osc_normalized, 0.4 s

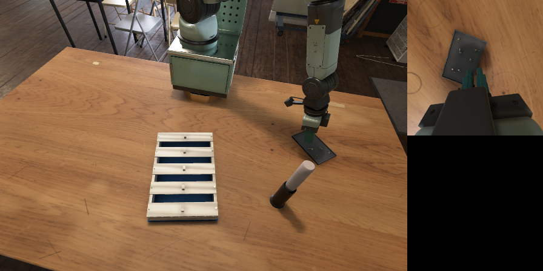R 241 453 67, 10 27 -96, 94 -34 0, 11. Camera 777 154 651, -61 -11 -79, -22 97 4

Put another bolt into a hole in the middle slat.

[-0.059, 0.350, -0.021, 0.158, -0.076, -0.174, 0.77]
